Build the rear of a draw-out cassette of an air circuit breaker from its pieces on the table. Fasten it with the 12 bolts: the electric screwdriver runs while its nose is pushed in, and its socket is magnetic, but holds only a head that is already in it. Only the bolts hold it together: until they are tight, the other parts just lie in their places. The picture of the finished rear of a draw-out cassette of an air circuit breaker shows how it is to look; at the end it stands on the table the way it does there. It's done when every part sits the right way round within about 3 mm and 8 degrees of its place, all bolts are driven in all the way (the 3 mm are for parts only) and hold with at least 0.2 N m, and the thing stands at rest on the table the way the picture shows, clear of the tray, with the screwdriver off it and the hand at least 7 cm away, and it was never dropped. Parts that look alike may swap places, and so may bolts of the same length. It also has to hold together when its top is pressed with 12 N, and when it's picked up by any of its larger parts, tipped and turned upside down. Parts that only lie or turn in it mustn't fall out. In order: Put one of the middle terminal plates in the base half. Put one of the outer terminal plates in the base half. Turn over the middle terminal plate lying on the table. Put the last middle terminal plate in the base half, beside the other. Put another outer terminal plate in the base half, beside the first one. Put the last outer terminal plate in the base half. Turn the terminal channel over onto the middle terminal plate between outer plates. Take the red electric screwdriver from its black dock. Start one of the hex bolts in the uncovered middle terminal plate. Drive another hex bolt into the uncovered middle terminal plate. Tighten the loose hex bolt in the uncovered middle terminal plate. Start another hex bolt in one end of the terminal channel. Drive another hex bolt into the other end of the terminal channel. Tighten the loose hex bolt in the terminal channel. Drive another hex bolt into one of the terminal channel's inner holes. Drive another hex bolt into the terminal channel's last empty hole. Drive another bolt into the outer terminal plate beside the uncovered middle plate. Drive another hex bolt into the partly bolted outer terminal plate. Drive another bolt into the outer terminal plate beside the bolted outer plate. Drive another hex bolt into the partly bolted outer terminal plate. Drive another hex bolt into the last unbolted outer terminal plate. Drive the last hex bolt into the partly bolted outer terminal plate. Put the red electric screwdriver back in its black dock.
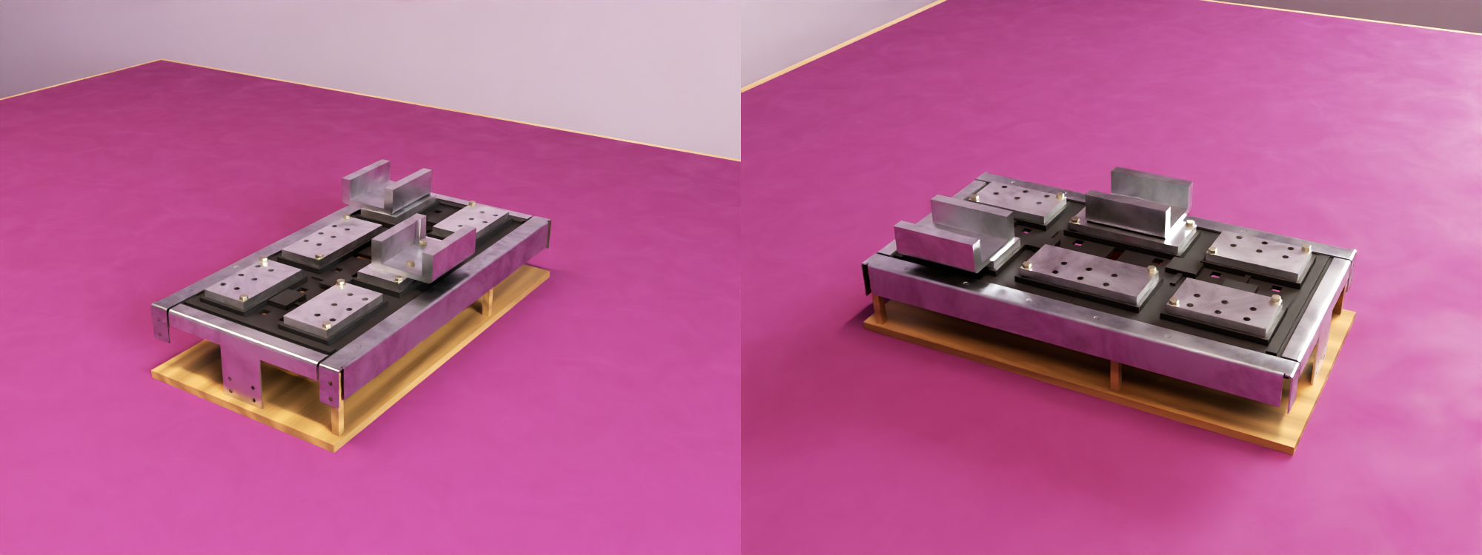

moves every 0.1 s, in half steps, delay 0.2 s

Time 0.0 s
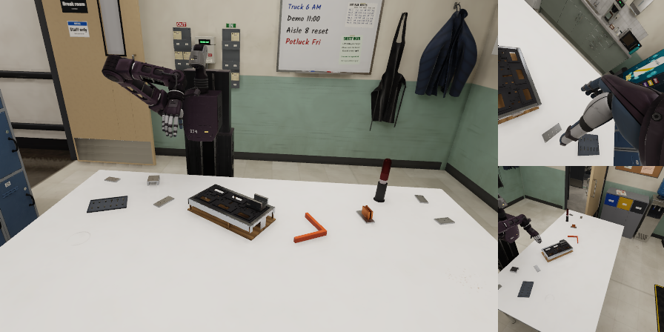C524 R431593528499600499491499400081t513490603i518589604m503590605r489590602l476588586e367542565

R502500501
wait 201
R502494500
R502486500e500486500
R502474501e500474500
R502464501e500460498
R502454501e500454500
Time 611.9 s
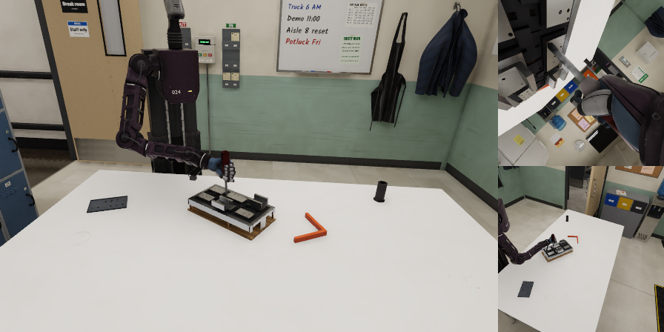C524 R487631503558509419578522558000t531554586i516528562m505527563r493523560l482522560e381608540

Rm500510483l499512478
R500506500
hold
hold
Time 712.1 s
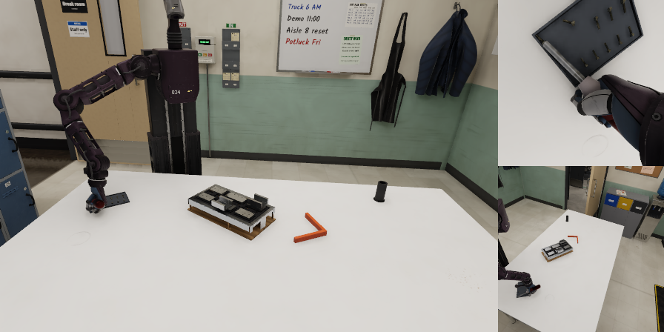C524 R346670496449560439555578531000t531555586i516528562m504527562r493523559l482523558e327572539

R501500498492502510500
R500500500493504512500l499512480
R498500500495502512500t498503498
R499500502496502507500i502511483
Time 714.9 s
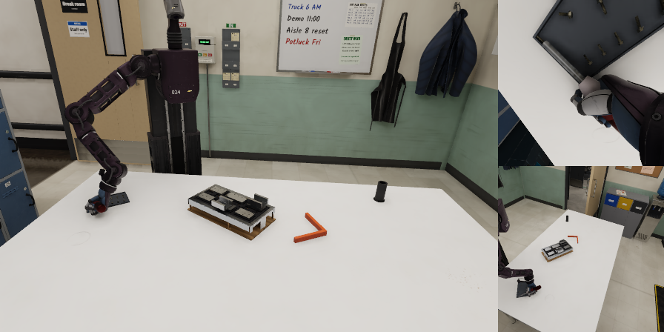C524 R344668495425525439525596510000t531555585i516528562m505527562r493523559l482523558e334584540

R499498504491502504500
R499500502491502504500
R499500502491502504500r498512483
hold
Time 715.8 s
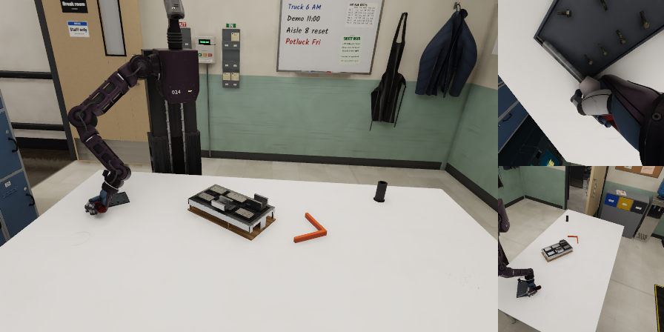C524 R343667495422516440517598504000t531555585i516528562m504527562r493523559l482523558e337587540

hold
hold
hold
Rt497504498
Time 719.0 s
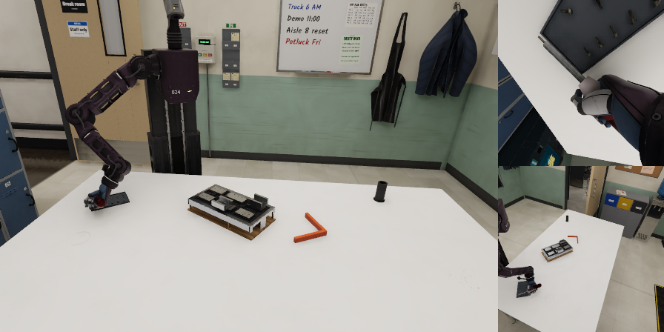C524 R344661494422515439518598502000t531555585i516528562m504527562r493523559l482523558e334586543

hold
Rt498503498
hold
hold
Rl499512479
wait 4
Rl499512479
Rt497502499
hold
Rm501510485
hold
hold
Ri501511483
hold
Rt498503499m500510485
hold
hold
Rr498511482
Ri502510483m499510485
Rl499512480
hold
hold
Rr499512483
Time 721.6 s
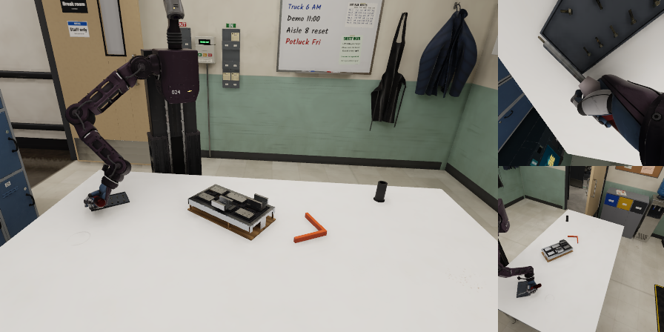C524 R344661494422515439518598502000t530555586i516528562m504527562r493523559l483523558e334586543

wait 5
Ri503510483m500510486
Rt498504498
R500498502500500498500
R500496500501500494500
R500494500499500488500
R500490502500500482500
R500486502498500476500
R500484500497500470500i502510483m500510485
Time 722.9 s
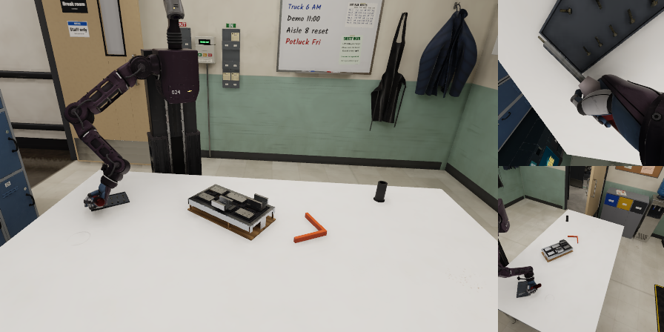C524 R344660494423518439521598502000t531555586i517528562m504527562r493523559l483523558e332585543

R500484500498500464500
R498482500499500459500
R502480501499500461500
R515480501498496464500
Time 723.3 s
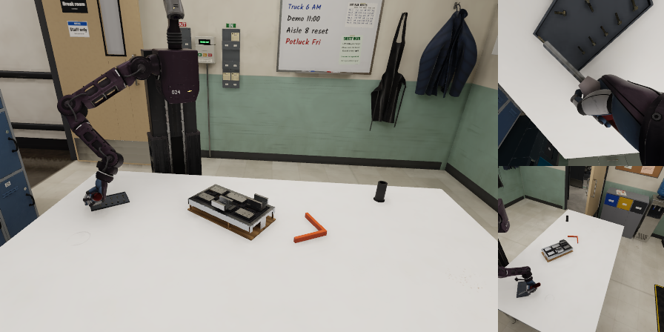C524 R344658494428532439540592500000t531555586i516528562m505527562r493523559l483523558e327576543

R533480502497492468500
R556476501496486474500
R574474499495482479500
R589472495494478483500
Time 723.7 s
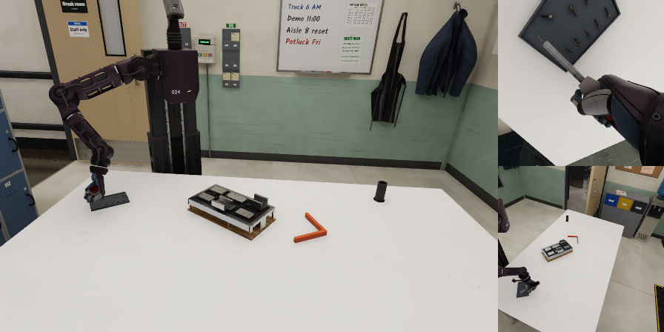C524 R348655494439548436562579500000t531555586i516528562m505527562r493523559l483523558e322566544

R597472493494476485500l498512480
R599474493494474485500
R598476497494474485500
R599474501494474485500
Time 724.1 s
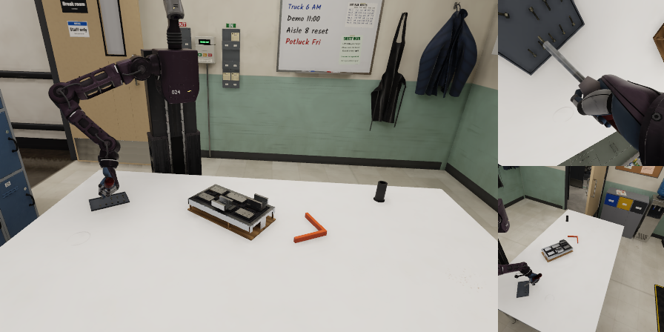C524 R365649493455552427571570506000t531555586i516528562m505527562r493523559l483523558e322567543

R600474505494474485500
R602476507494474485500i501510483
R602478505492474485500
R603478502492474485500
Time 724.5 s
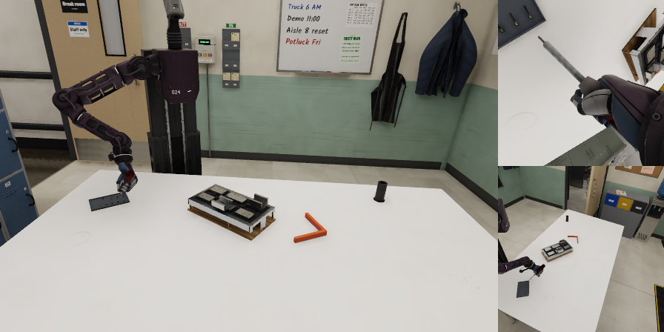C524 R385645493475552419576563517000t531555586i516528562m505527562r493523559l482523558e326573542

R603476500494474485500
R603478500494474485500l499512480
R603480500494476485500
R602478498494476485500i502510483
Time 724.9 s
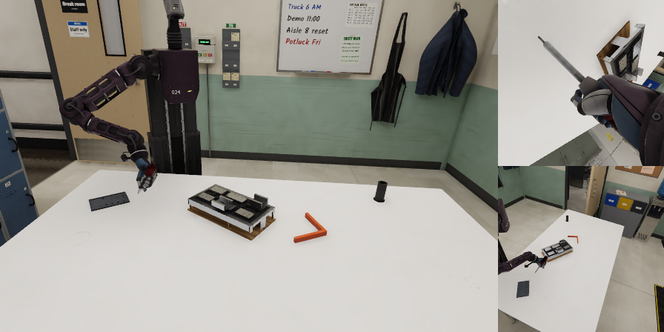C524 R407640494495549413578557528000t531555586i516528562m505527562r493523559l482523558e332581539

R602474498494474485500
R598470499494474485500
R598466499494474485500
R598468497494474485500
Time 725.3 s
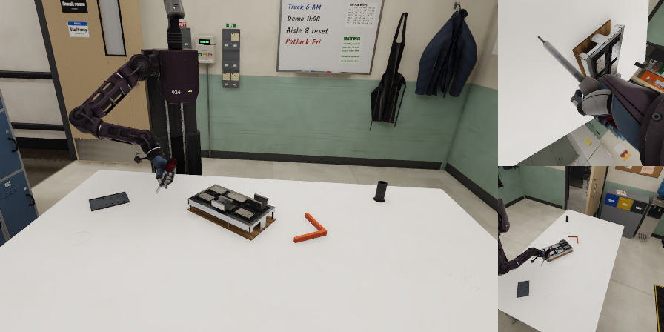C524 R428636493515545412577550539000t531555586i516528562m505527562r493523559l482523558e342588535

R598472497494474485500
R600474495494474485500m501510484r499512484
R599474493495474487500
R599472493495474487500
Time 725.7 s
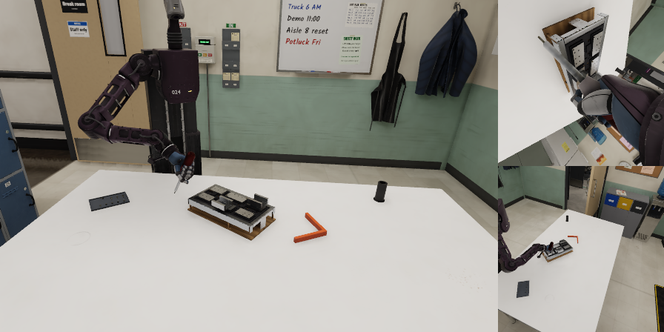C524 R448629493535538415574544550000t531555586i516528562m505527562r493523559l482523558e353591529

R598472495495476487500
R597478500495476487500m500510484
R586484500497478488500
R568488500498482490500
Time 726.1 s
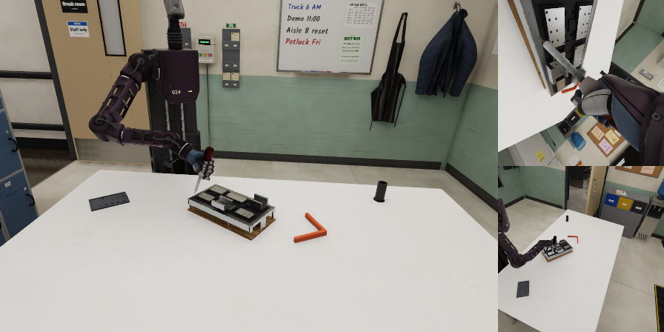C524 R469624491553530421568540561000t531555586i516528562m505527562r493523559l483523558e367590522

R548494501498488492500
R529502501499492494500m499510485
R515510503500494498500
R505520503500496500500
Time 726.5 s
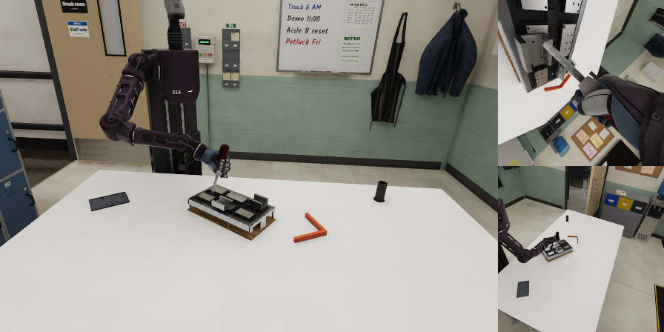C524 R484622491564524427563537568000t531555586i516528562m505527562r493523559l483523558e378587517

R499524502
R494524501
R494518501
Rr498512483
